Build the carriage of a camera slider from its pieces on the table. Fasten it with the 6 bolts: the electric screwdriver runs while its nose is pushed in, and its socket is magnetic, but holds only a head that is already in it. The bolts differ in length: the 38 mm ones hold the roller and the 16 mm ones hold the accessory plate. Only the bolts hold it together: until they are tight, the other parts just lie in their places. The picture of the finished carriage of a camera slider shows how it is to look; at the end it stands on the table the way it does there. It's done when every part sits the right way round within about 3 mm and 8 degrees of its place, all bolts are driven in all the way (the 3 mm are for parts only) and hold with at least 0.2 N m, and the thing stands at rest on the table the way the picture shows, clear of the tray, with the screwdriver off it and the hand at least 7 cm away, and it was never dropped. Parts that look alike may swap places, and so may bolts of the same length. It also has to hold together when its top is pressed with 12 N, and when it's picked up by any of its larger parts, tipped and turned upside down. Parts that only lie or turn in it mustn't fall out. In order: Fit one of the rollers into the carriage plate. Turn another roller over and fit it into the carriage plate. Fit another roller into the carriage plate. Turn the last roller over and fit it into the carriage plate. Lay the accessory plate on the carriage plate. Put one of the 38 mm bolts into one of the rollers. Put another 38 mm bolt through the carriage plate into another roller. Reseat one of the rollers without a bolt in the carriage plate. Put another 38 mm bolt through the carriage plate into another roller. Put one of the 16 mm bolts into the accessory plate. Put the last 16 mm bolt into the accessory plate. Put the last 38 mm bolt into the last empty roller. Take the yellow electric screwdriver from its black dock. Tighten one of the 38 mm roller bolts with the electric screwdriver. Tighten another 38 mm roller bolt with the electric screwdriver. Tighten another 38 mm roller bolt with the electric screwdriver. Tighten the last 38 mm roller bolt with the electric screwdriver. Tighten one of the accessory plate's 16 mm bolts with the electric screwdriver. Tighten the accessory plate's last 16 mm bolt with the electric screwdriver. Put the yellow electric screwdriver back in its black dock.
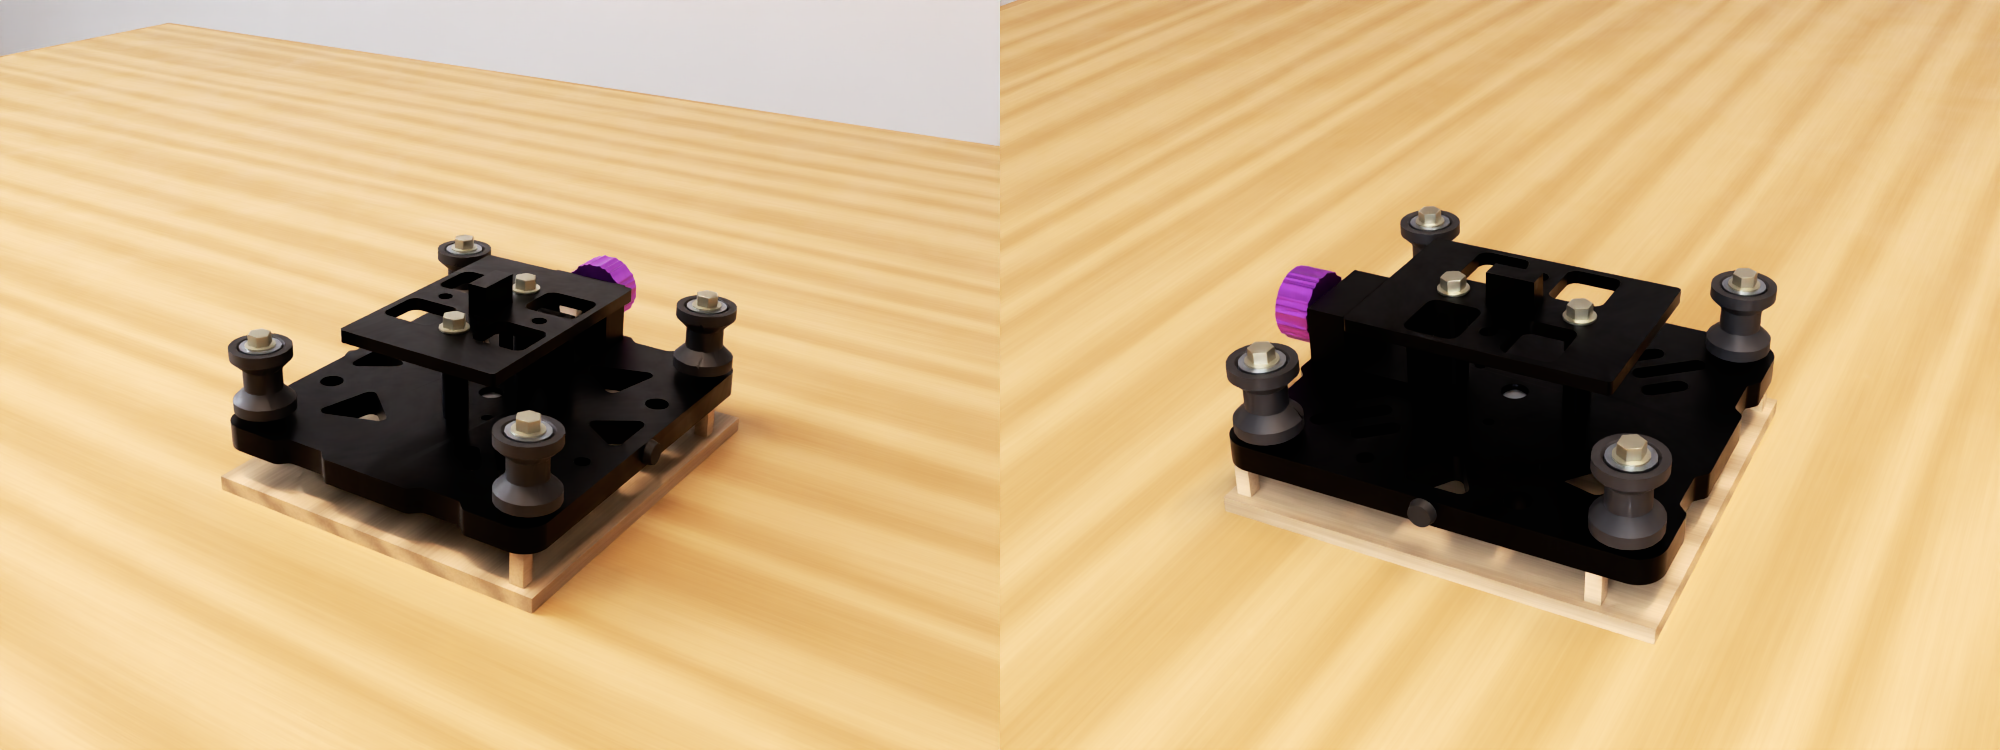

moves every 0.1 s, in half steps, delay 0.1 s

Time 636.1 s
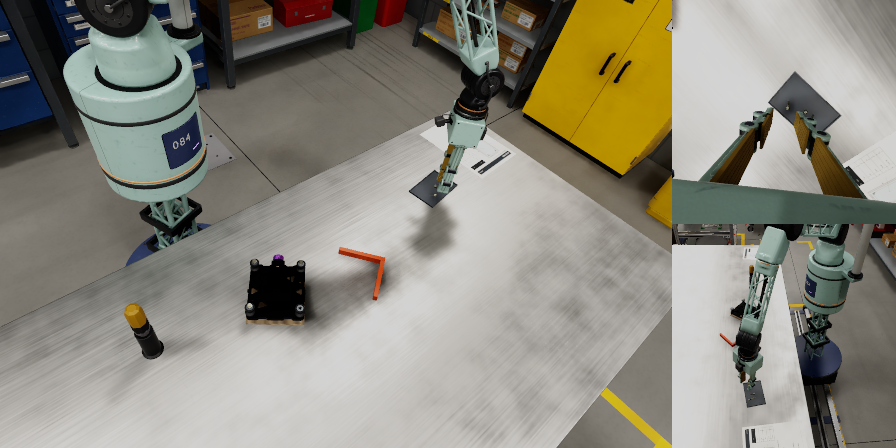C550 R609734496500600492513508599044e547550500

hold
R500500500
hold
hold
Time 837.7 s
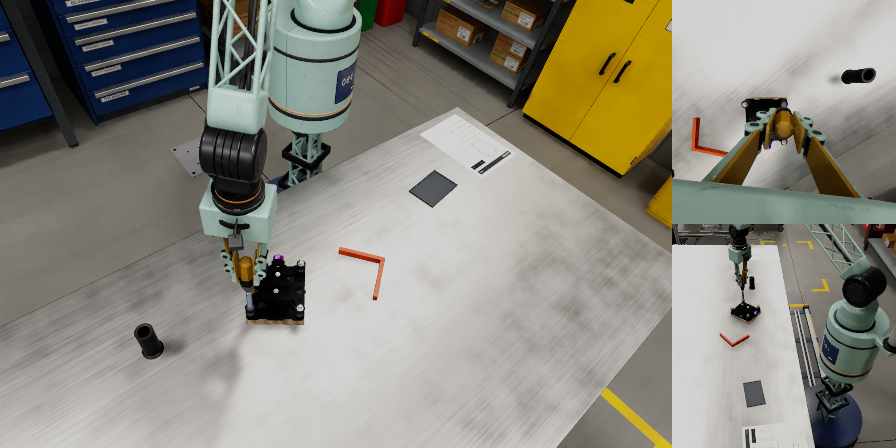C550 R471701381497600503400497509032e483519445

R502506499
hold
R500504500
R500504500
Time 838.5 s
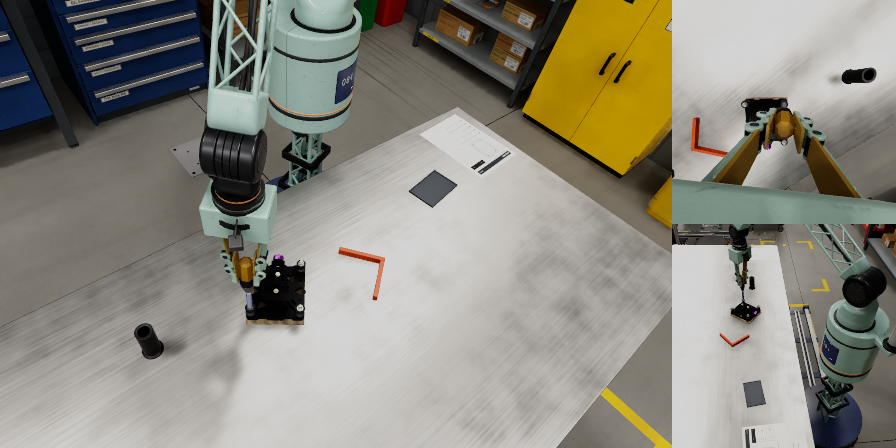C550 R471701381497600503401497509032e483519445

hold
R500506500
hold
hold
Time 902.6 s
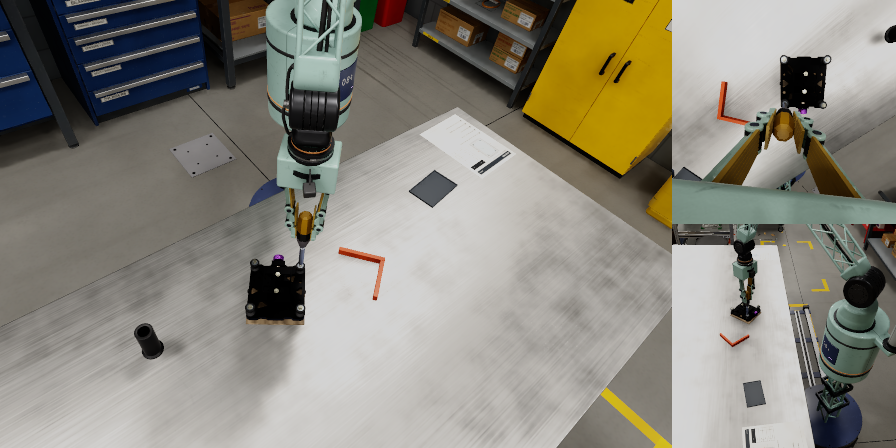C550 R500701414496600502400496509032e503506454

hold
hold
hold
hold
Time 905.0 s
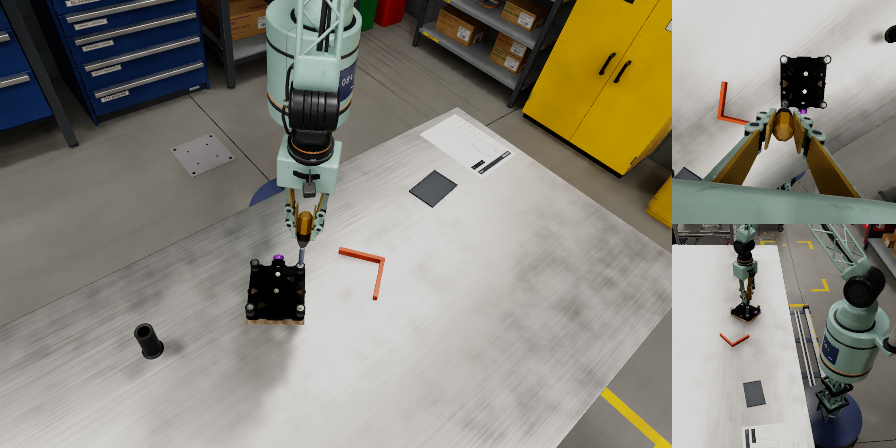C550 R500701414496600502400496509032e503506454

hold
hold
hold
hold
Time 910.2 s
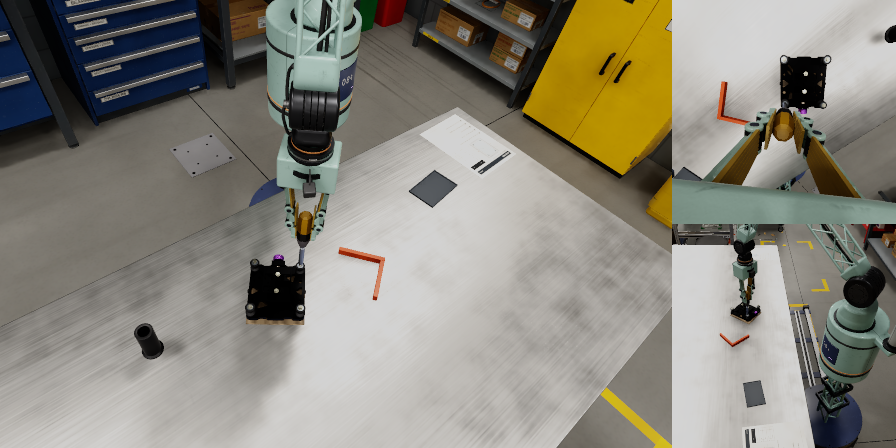C550 R500701414496600502400496509032e503506454

hold
hold
hold
hold
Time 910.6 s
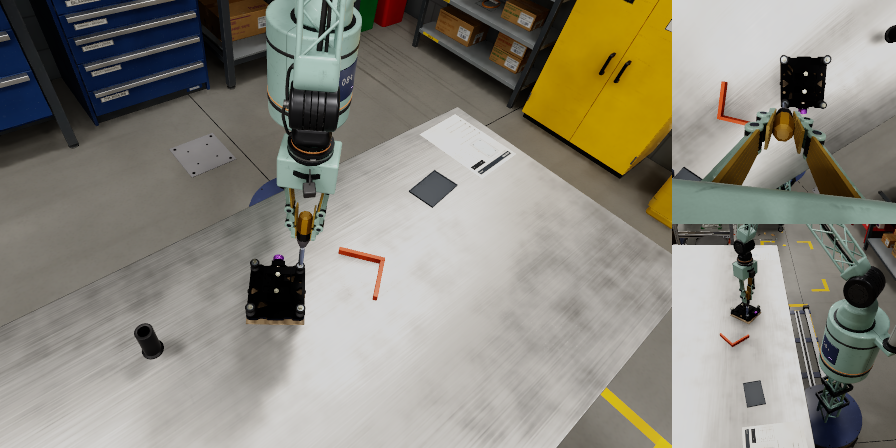C550 R500701414496600502400496509032e503506454

hold
hold
hold
hold
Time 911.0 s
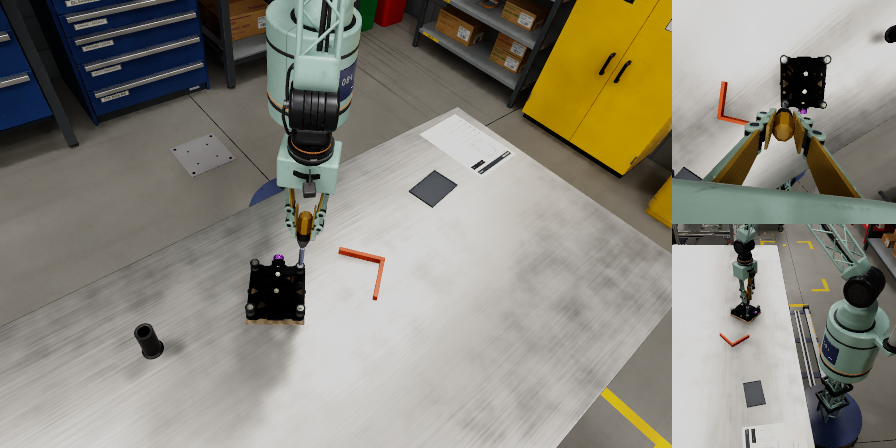C550 R500701414496600502400496509032e503506454

hold
hold
hold
hold
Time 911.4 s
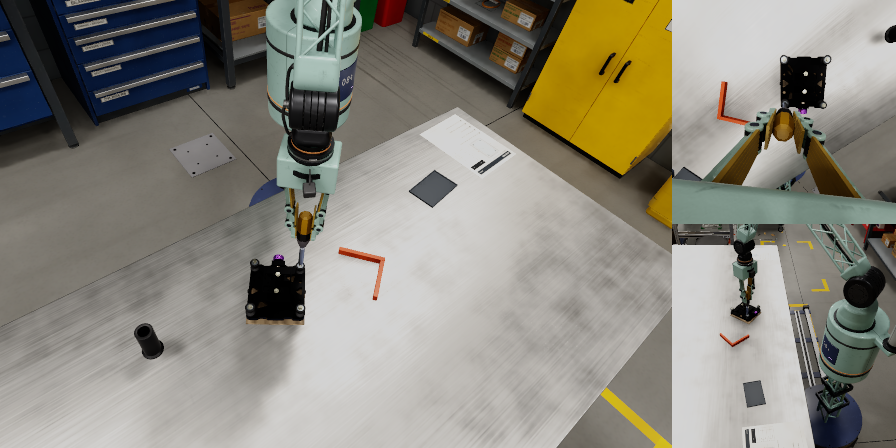C550 R500701414496600502400496509032e503506454

hold
hold
hold
hold
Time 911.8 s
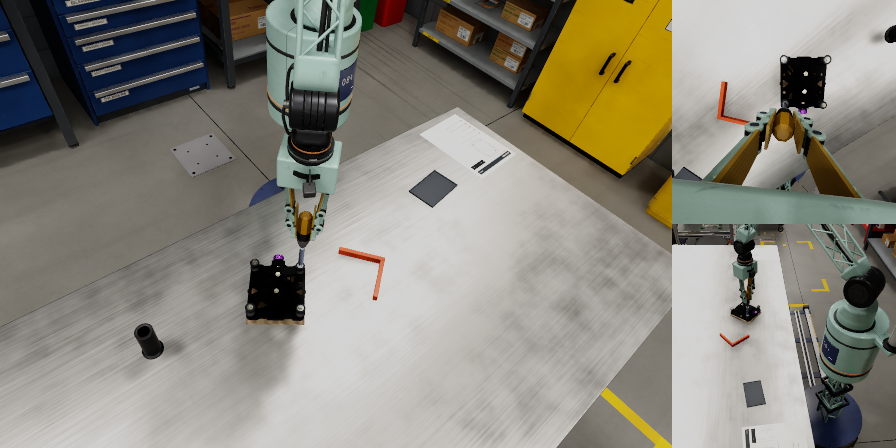C550 R500701414496600502400496509032e503506454

hold
hold
hold
hold
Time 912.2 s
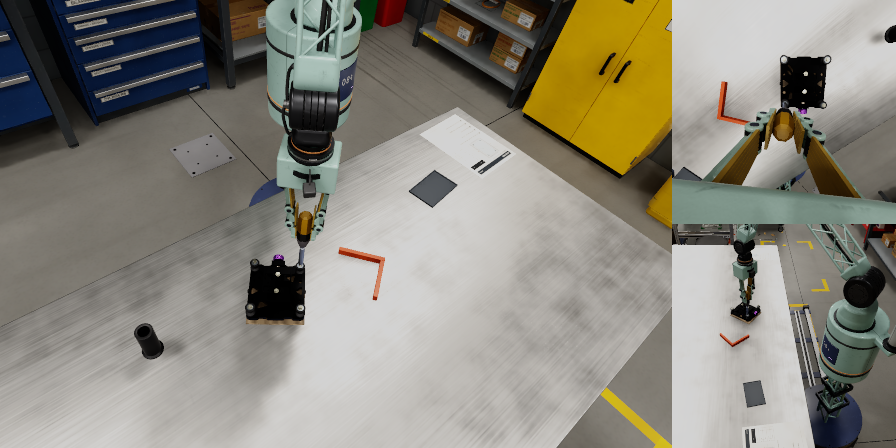C550 R500701414496600502400496509032e503506454

hold
hold
hold
hold
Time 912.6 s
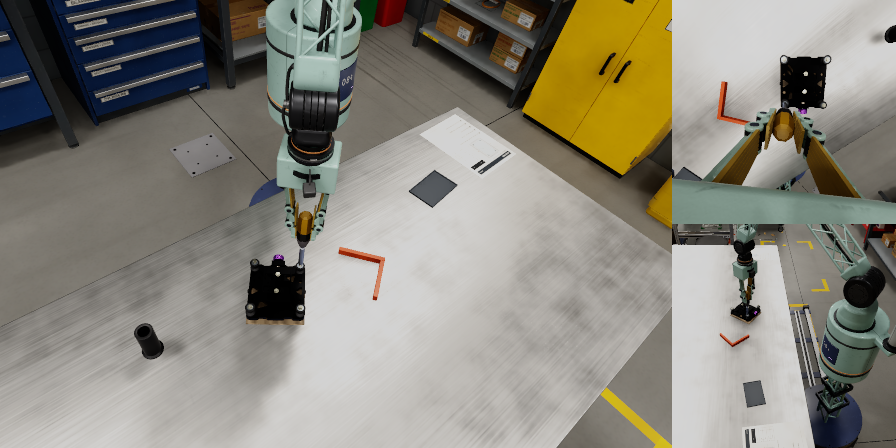C550 R500701414496600502400496509032e503506454

hold
hold
hold
hold
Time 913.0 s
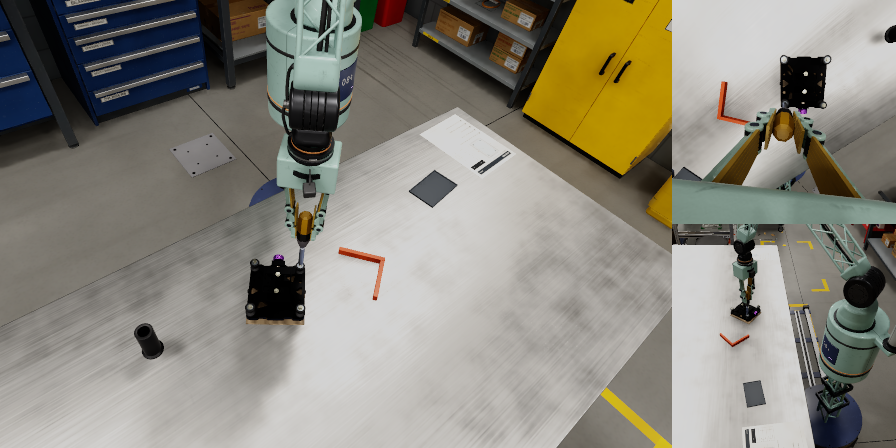C550 R500701414496600502400496509032e503506454

hold
hold
hold
hold
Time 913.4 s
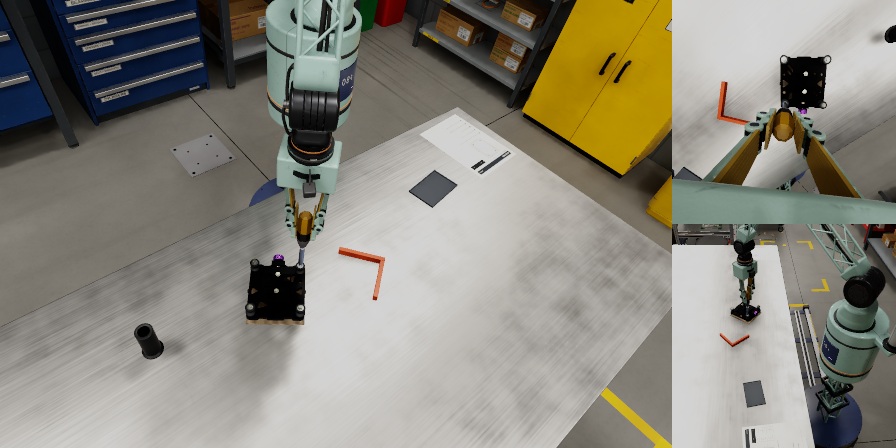C550 R500701414496600502400496509032e503506454

hold
hold
hold
hold
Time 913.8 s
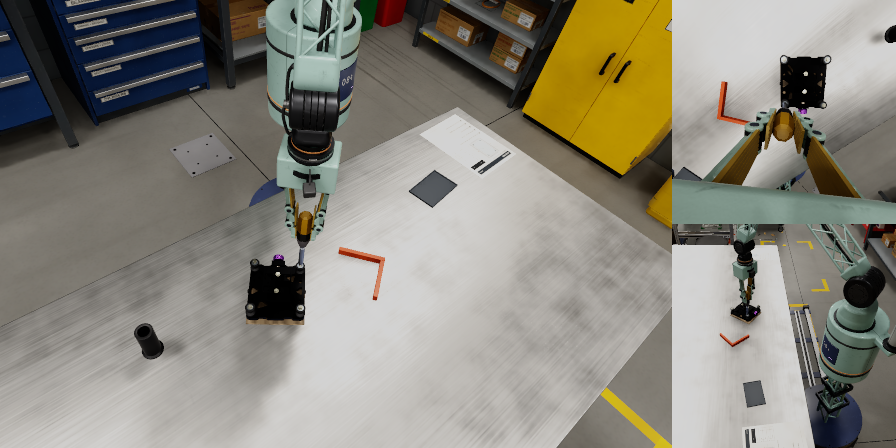C550 R500701414496600502400496509032e503506454

hold
hold
hold
hold
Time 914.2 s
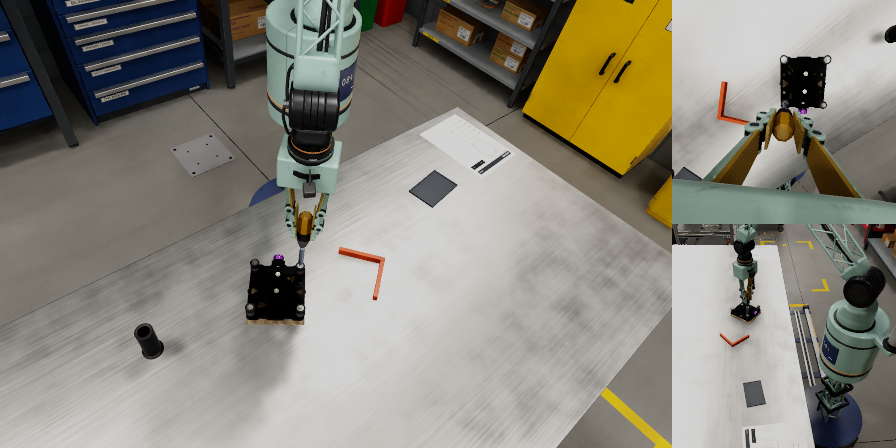C550 R500701414496600502400496509032e503506454

hold
hold
hold
hold
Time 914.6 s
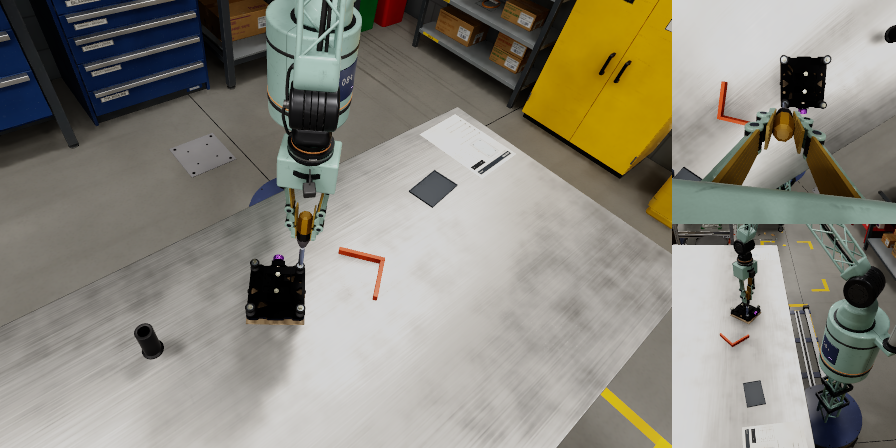C550 R500701414496600502400496509032e503506454

hold
hold
hold
hold
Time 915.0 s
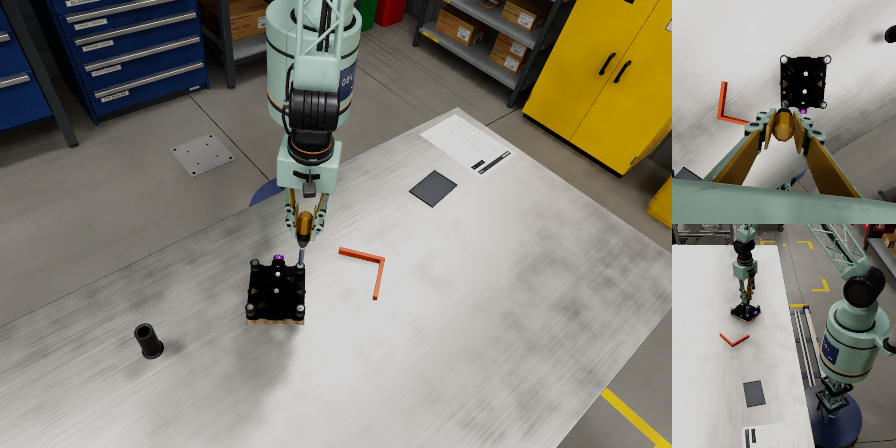C550 R500701414496600502400496509032e503506454

hold
hold
hold
hold
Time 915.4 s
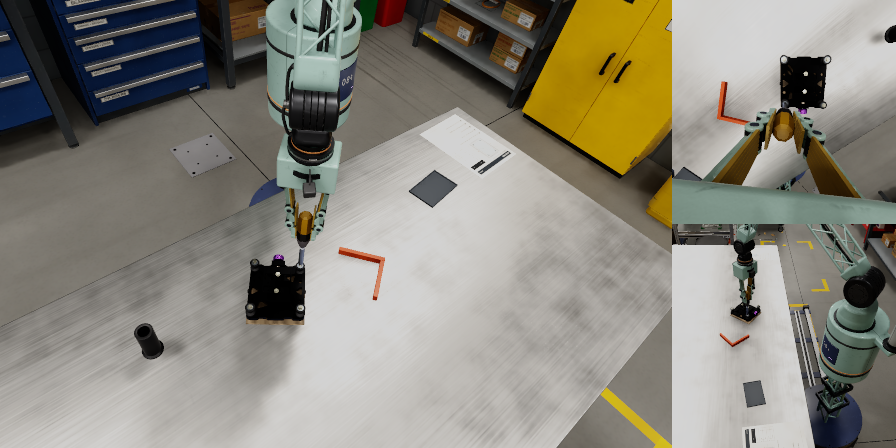C550 R500701414496600502400496509032e503506454

hold
hold
hold
hold
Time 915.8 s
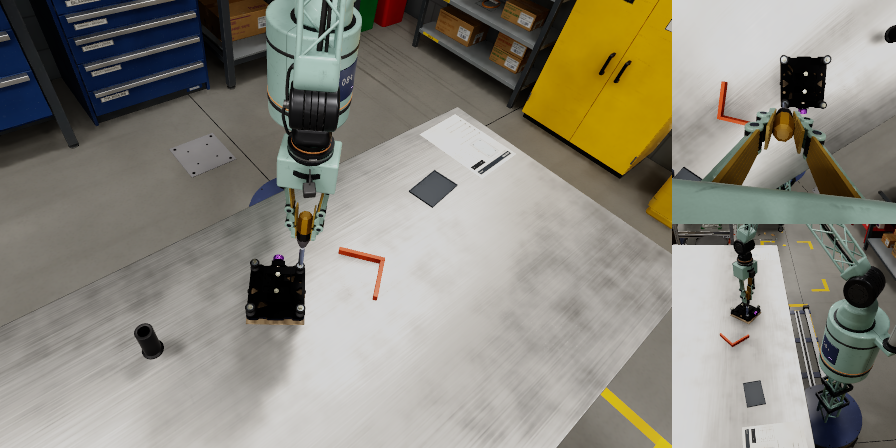C550 R500701414496600502400496509032e503506454

hold
hold
hold
hold
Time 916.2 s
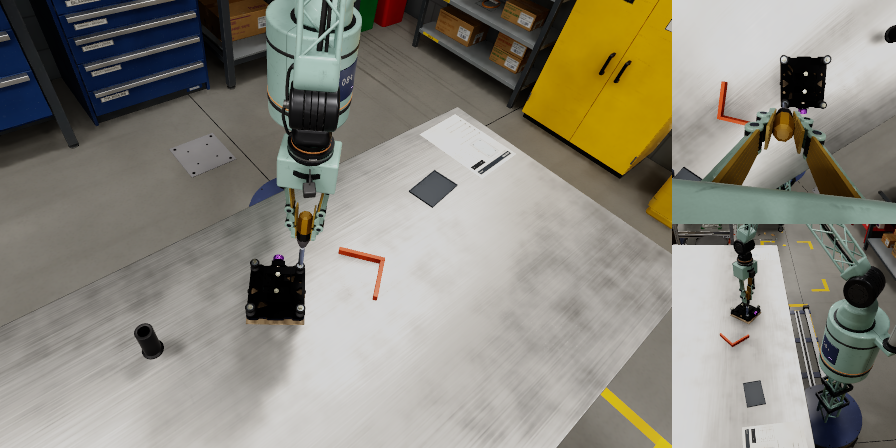C550 R500701414496600502400496509032e503506454

hold
hold
hold
hold
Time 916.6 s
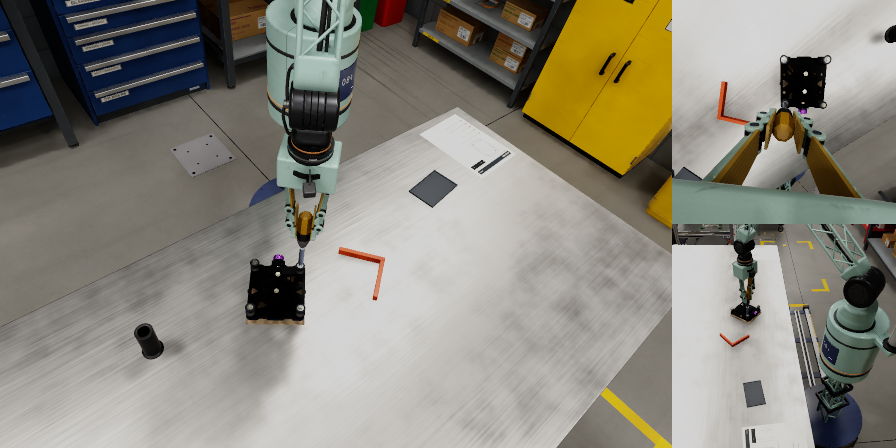C550 R500701414496600502400496509032e503506454

hold
hold
hold
hold
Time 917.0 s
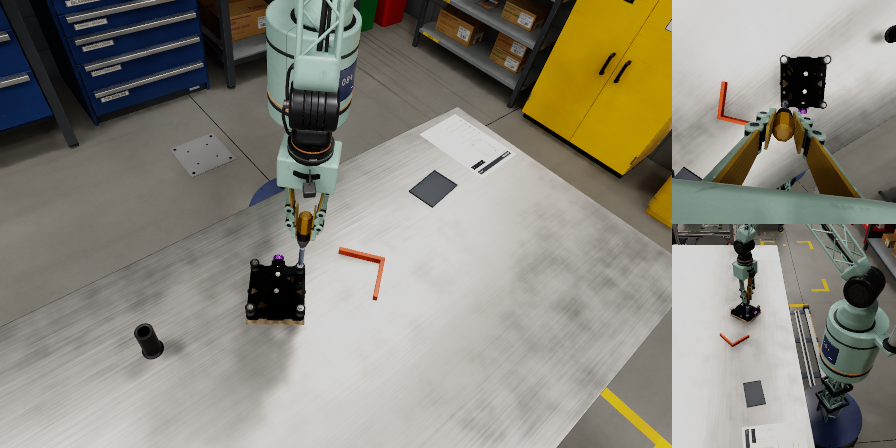C550 R500701414496600502400496509032e503506454

hold
hold
hold
hold
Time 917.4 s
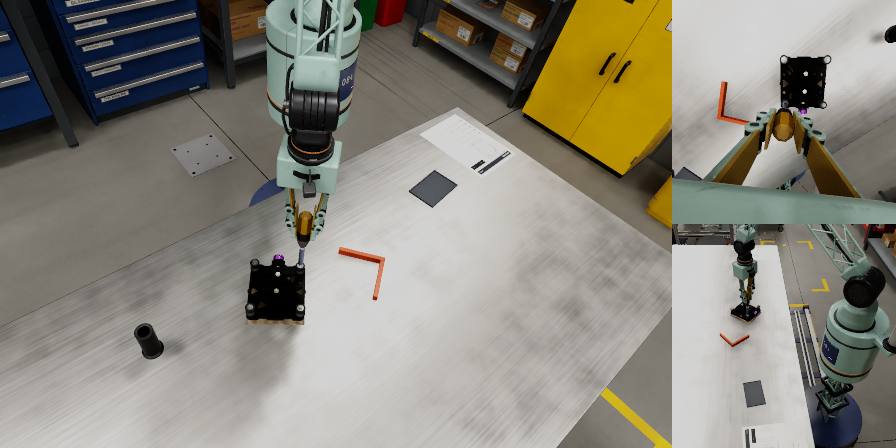C550 R500701414496600502400496509032e503506454

hold
hold
hold
hold
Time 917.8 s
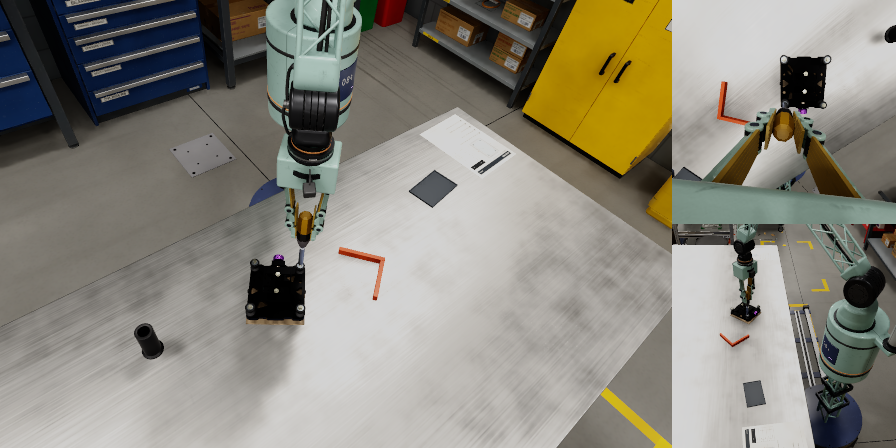C550 R500701414496600502400496509032e503506454

hold
hold
hold
hold
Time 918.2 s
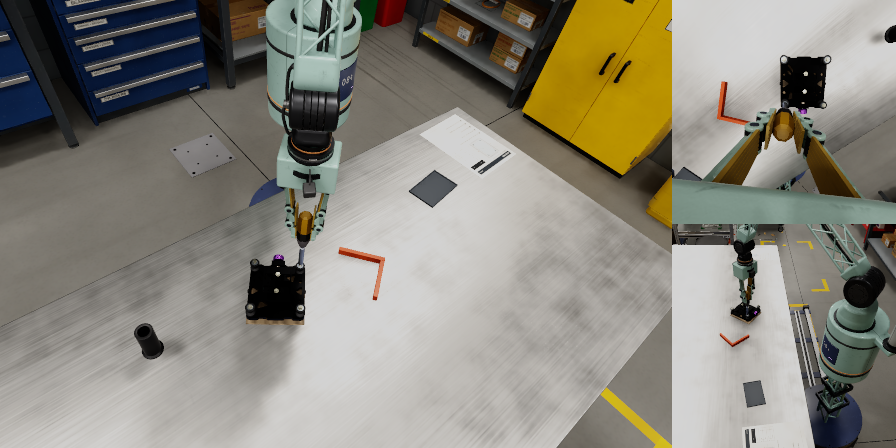C550 R500701414496600502400496509032e503506454

hold
hold
hold
hold
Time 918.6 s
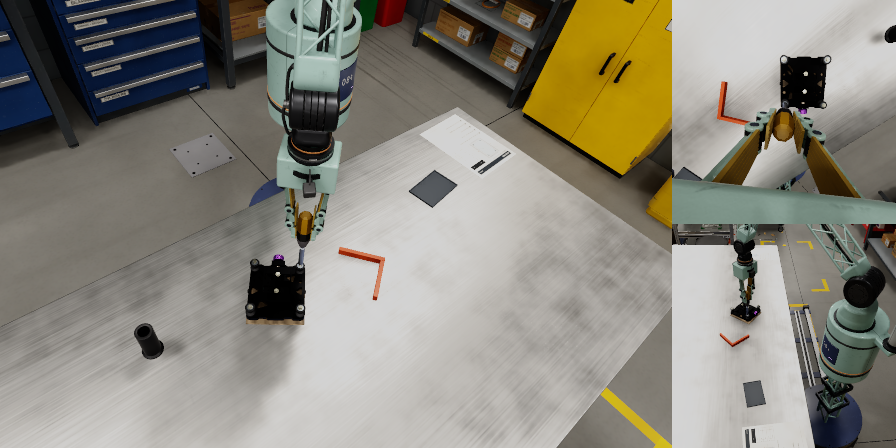C550 R500701414496600502400496509032e503506454

hold
hold
hold
hold
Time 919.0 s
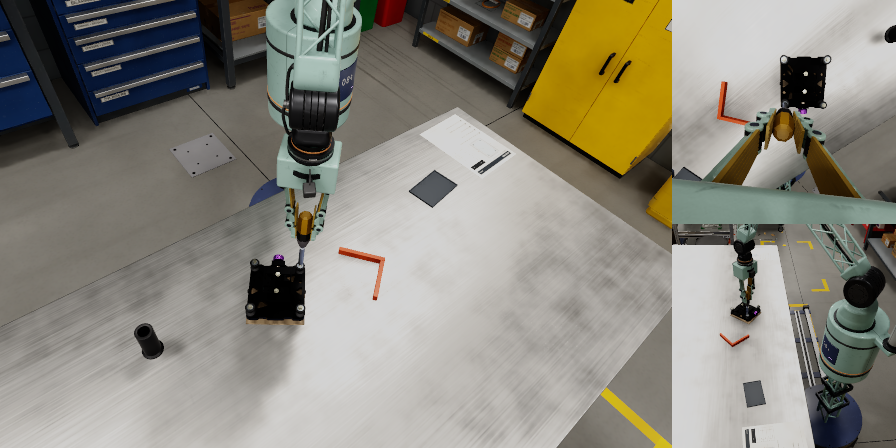C550 R500701414496600502400496509032e503506454

hold
hold
hold
hold
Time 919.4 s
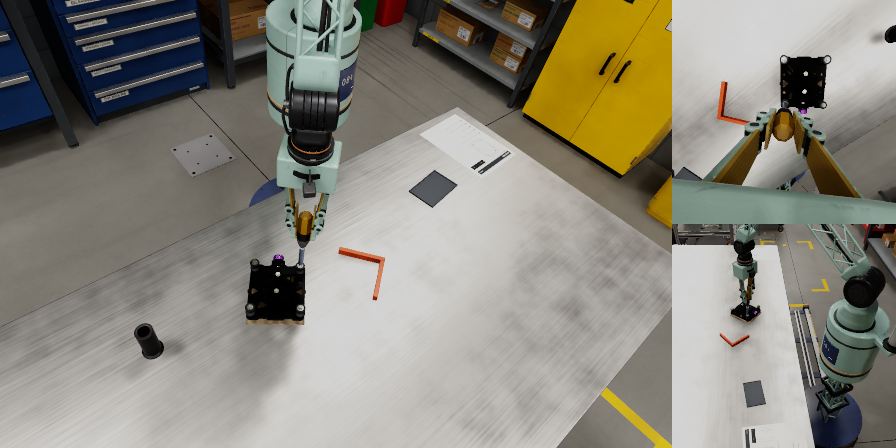C550 R500701414496600502400496509032e503506454

hold
hold
hold
hold
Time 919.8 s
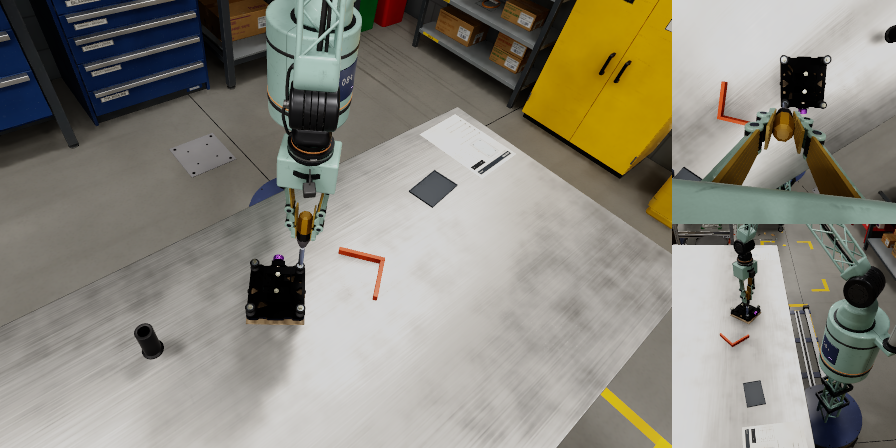C550 R500701414496600502400496509032e503506454

hold
hold
hold
hold
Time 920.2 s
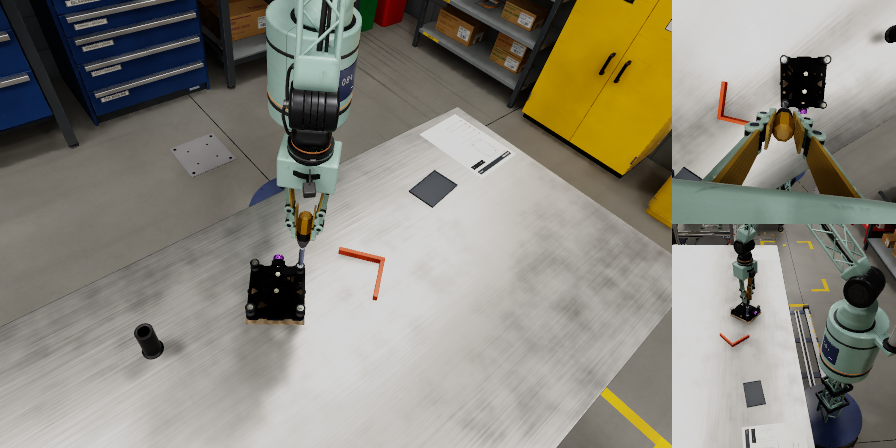C550 R500701414496600502400496509032e503506454

hold
hold
hold
hold
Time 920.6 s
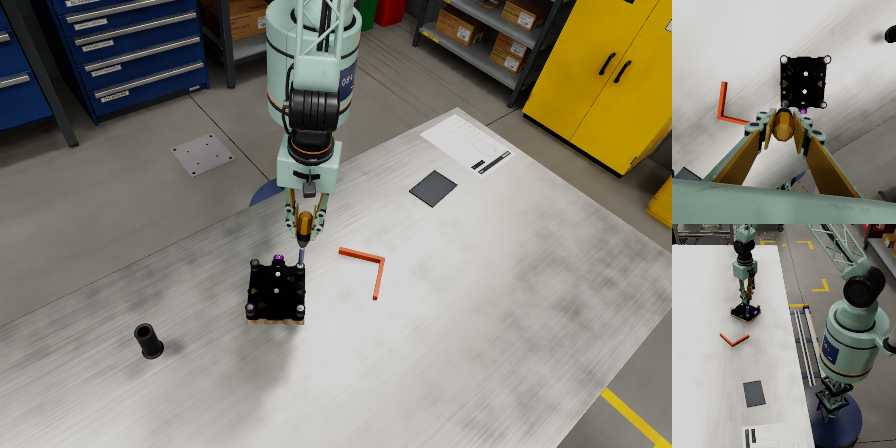C550 R500701414496600502400496509032e503506454

hold
hold
hold
hold
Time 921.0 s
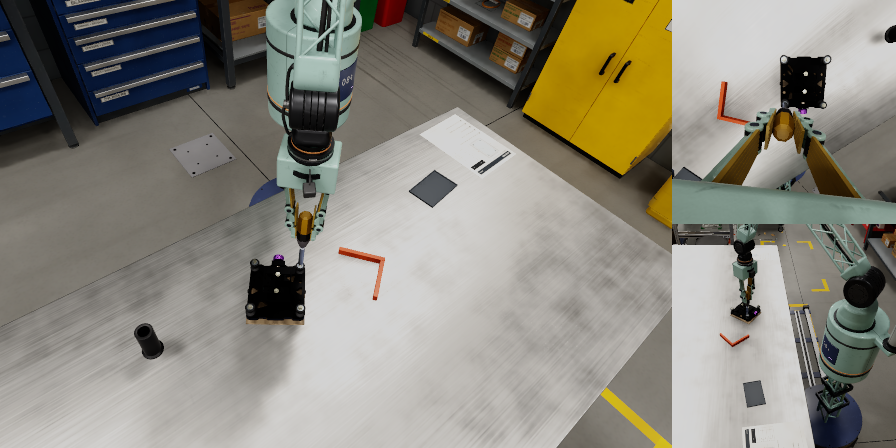C550 R500701414496600502400496509032e503506454

hold
hold
hold
hold
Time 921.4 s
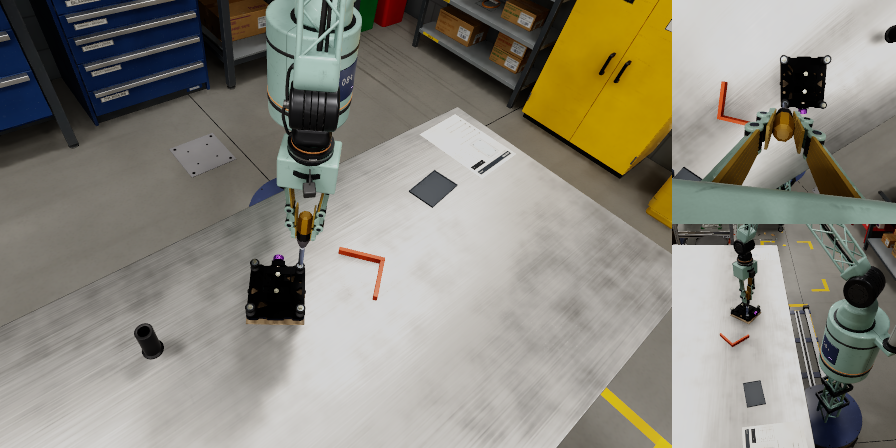C550 R500701414496600502400496509032e503506454

hold
hold
hold
hold
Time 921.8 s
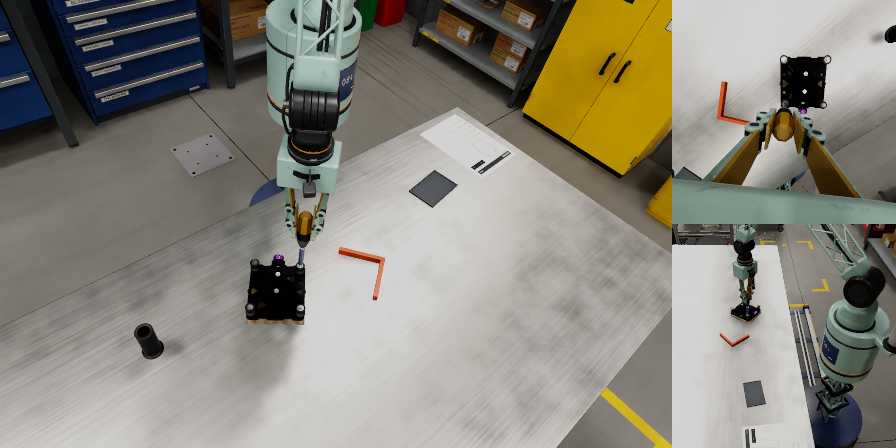C550 R500701414496600502400496509032e503506454

hold
hold
hold
hold
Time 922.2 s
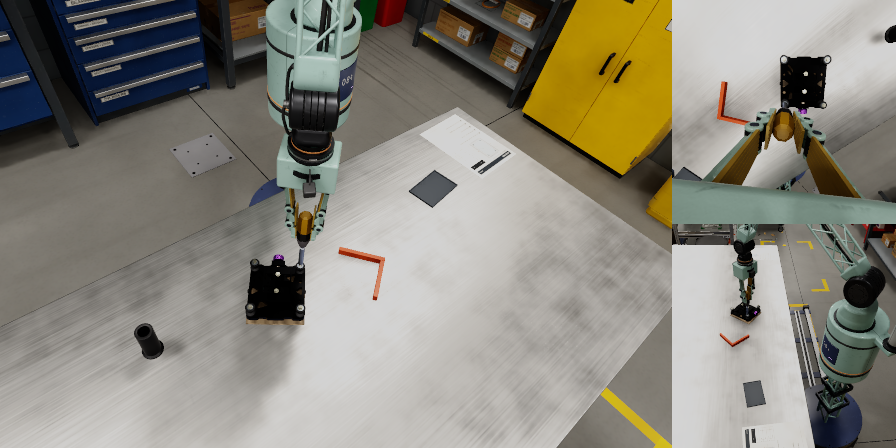C550 R500701414496600502400496509032e503506454

hold
hold
hold
hold
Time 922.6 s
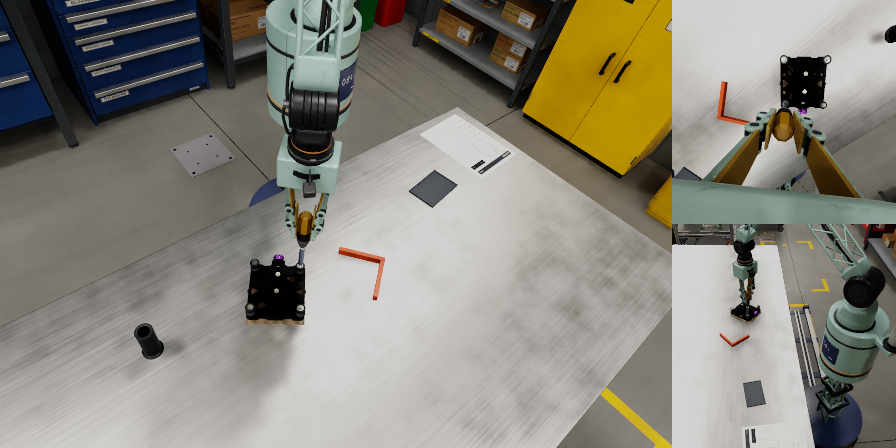C550 R500701414496600502400496509032e503506454

hold
hold
hold
hold
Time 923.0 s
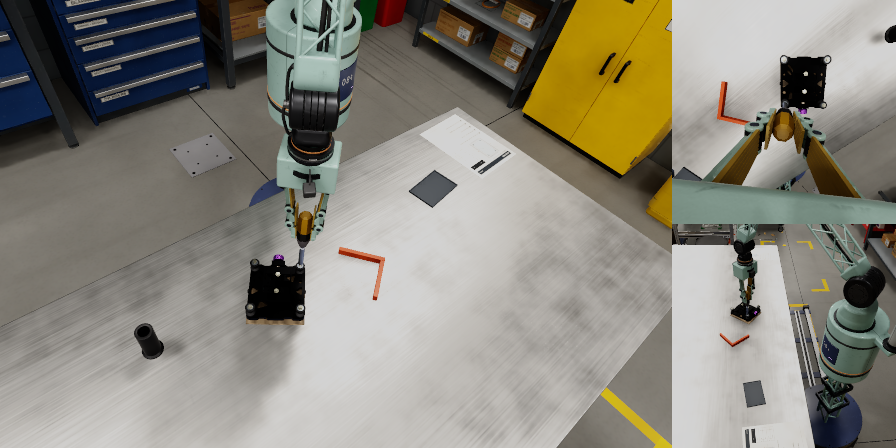C550 R500701414496600502400496509032e503506454

hold
hold
hold
hold
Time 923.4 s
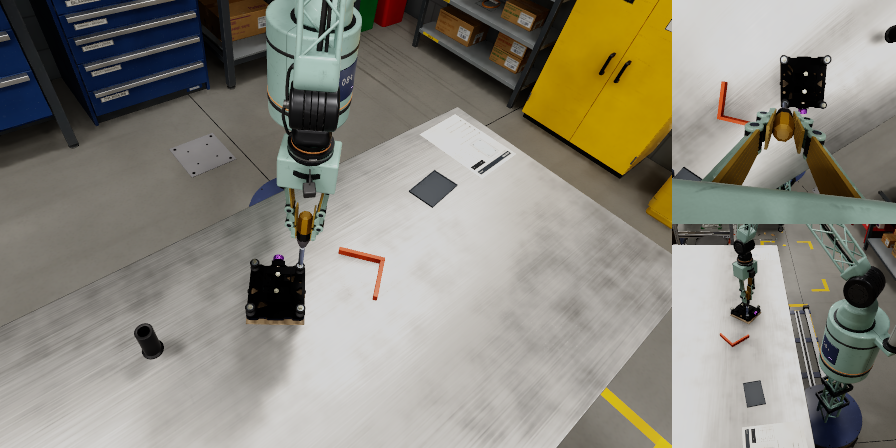C550 R500701414496600502400496509032e503506454

hold
hold
hold
hold
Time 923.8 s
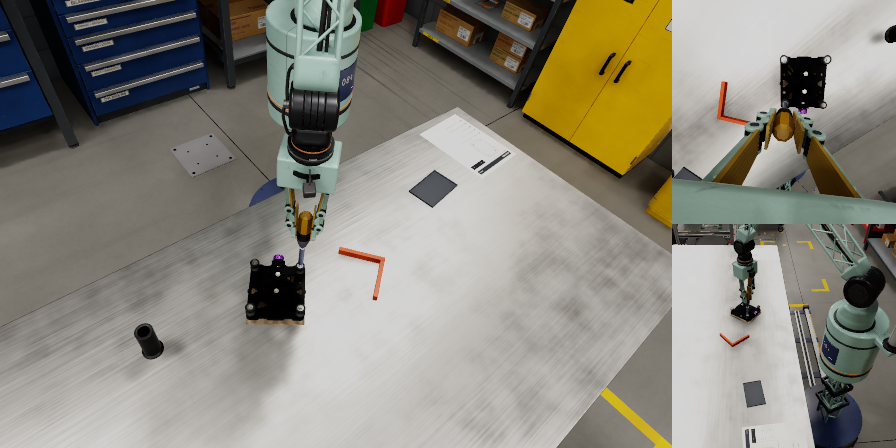C550 R500701414496600502400496509032e503506454

hold
hold
hold
hold
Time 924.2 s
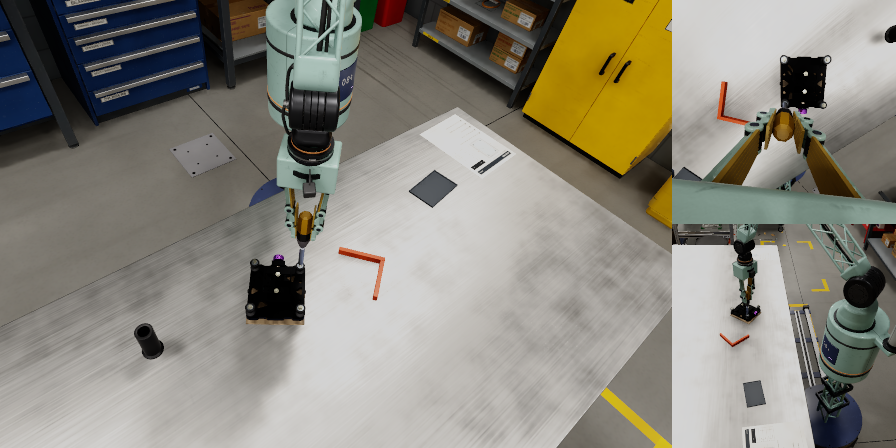C550 R500701414496600502400496509032e503506454

hold
hold
hold
hold
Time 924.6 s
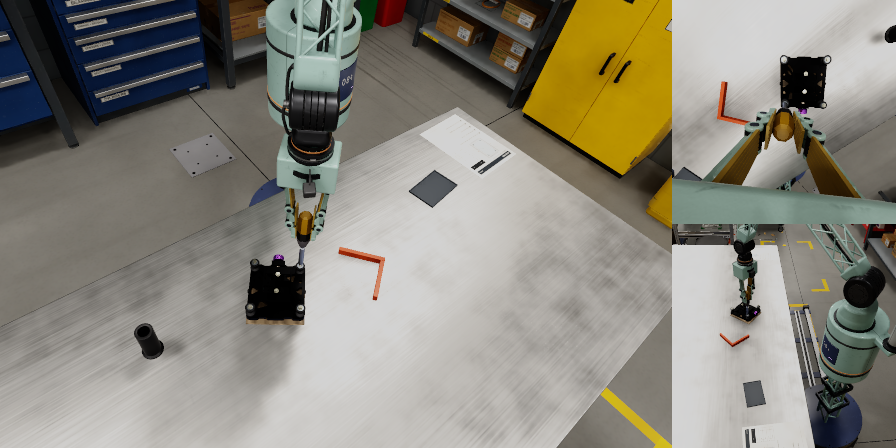C550 R500701414496600502400496509032e503506454

hold
hold
hold
hold
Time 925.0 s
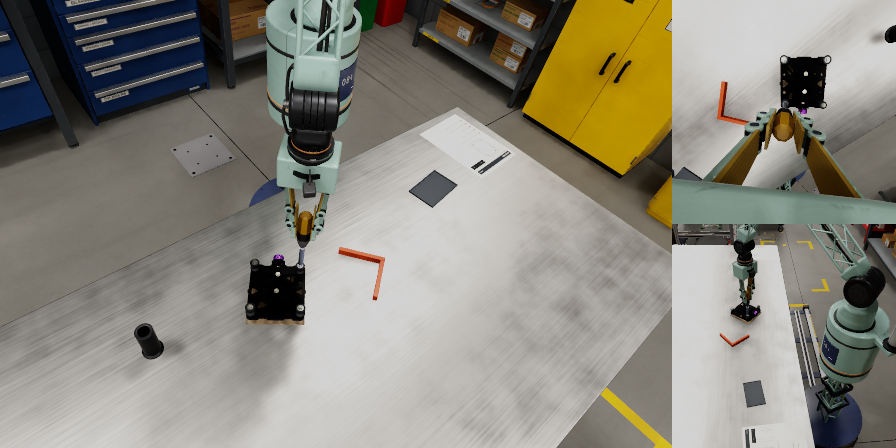C550 R500701414496600502400496509032e503506454

hold
hold
hold
hold
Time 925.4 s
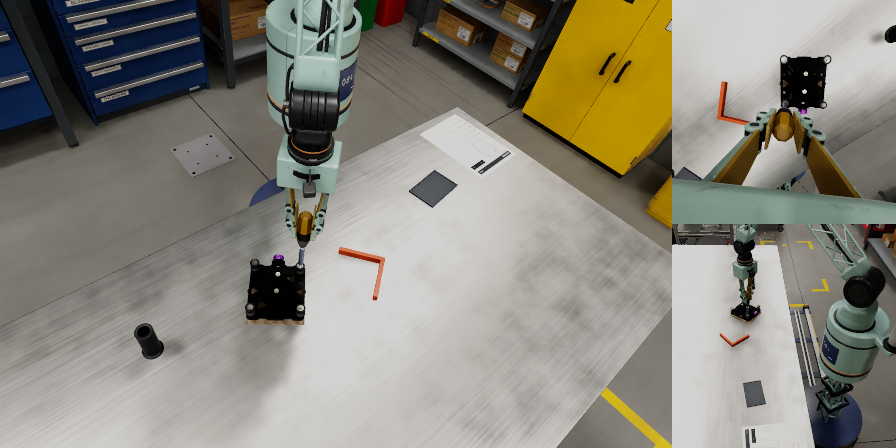C550 R500701414496600502400496509032e503506454

hold
hold
hold
hold
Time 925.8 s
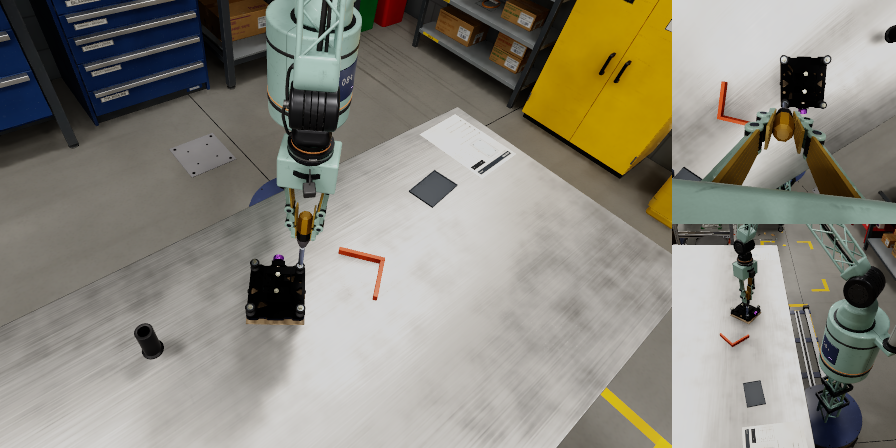C550 R500701414496600502400496509032e503506454

R501504502
R501500502
R501498502
R501498502
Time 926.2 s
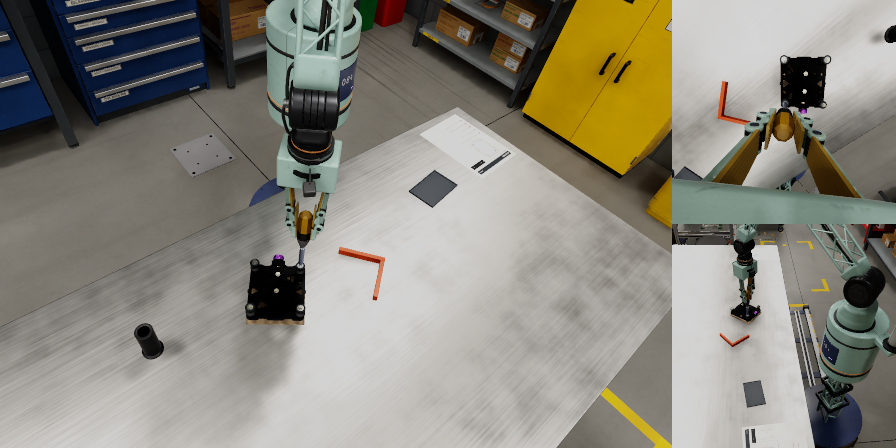C550 R501700414497600502400496509032e503505454

R501498502
R501498502
R501496502
R501494502
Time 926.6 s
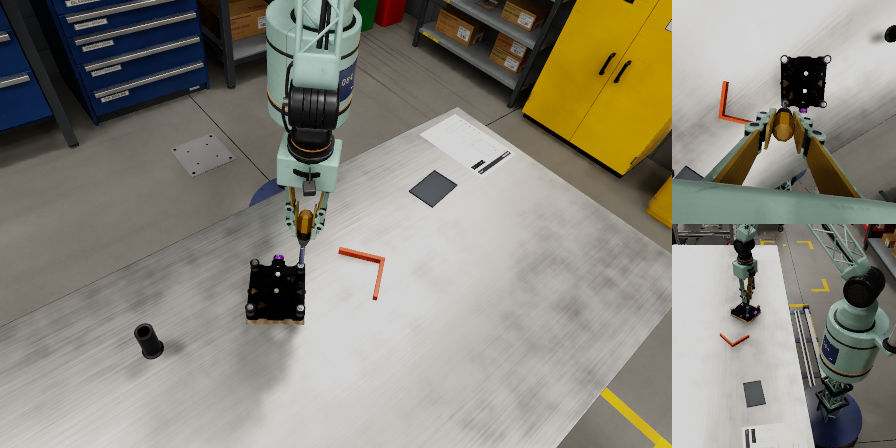C550 R501700414497600502401497509032e503505454

R498492501
R498492501
R500492500502500499500
hold
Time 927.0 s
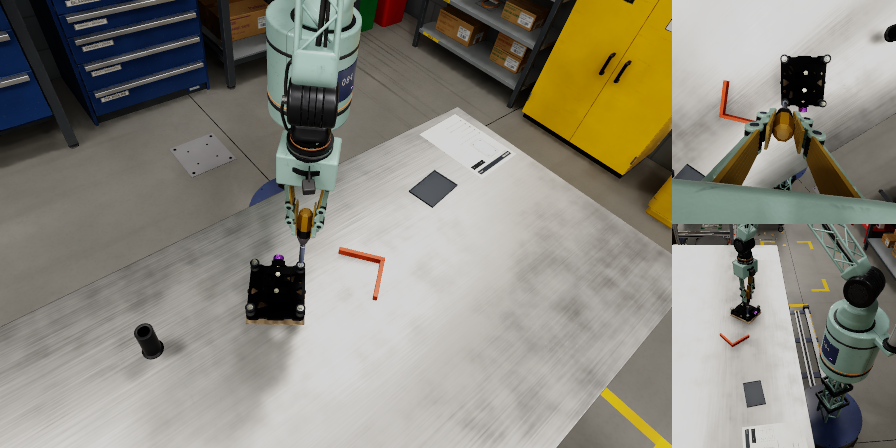C550 R500699414497600503400497509032e502504455

R500496500
hold
R500494500499500498500
hold
